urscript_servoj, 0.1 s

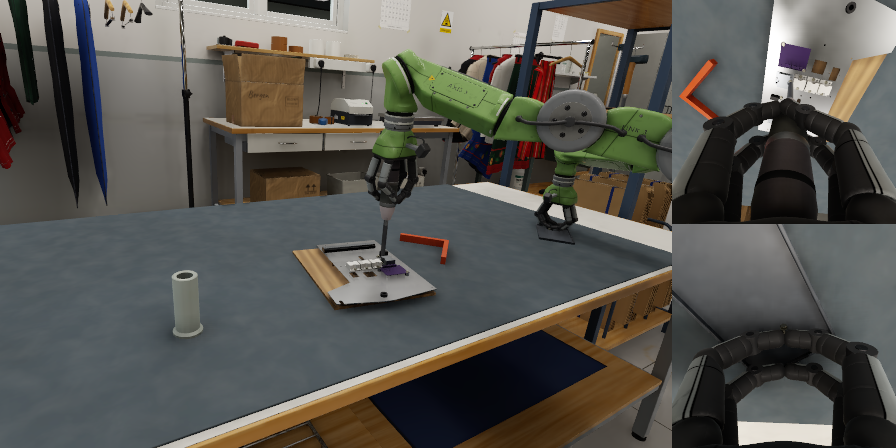R joints 8 17 50 18 27 -101 16, 603 -290 2, 2 -8 -100, 99 13 1, 0, tips 18 -6 131, 18 7 131, -18 7 130, -18 -7 131. L joints 27 17 70 20 54 -132 -67, 570 421 180, 10 -6 -99, -1 100 -6, 0, tips 22 3 141, 18 -9 143, -18 -8 143, -18 18 146. Torso joints 678. Base. Camera -128 990 404, 81 -50 -31, -51 -86 6
servoj([0.1421, 0.3018, 0.8812, 0.3124, 0.4736, -1.7654, 0.2796]) # right
rq_move(255) # right
set_thumb([0.018, -0.006, 0.131]) # right
set_index([0.018, 0.007, 0.131]) # right
set_middle([-0.018, 0.007, 0.130]) # right
set_ring([-0.018, -0.007, 0.131]) # right
servoj([0.4762, 0.3002, 1.2271, 0.3564, 0.9486, -2.2971, -1.1623]) # left
rq_move(255) # left
set_thumb([0.022, 0.003, 0.141]) # left
set_index([0.018, -0.009, 0.143]) # left
set_middle([-0.018, -0.008, 0.143]) # left
set_ring([-0.018, 0.018, 0.146]) # left
set_torso([0.678])
set_base([0.000, 0.000, 0.0000])

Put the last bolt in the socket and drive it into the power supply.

servoj([0.1435, 0.3056, 0.8712, 0.3086, 0.4743, -1.7607, 0.2767]) # right
set_thumb([0.018, -0.003, 0.128]) # right
set_index([0.018, 0.000, 0.126]) # right
set_middle([-0.018, 0.002, 0.126]) # right
set_ring([-0.018, -0.002, 0.127]) # right
servoj([0.4754, 0.3010, 1.2300, 0.3549, 0.9499, -2.2996, -1.1591]) # left
set_thumb([0.018, -0.003, 0.137]) # left
set_index([0.018, 0.012, 0.131]) # left
set_middle([-0.018, 0.012, 0.131]) # left
set_ring([-0.018, -0.011, 0.131]) # left
set_base([0.000, 0.000, 0.0001])
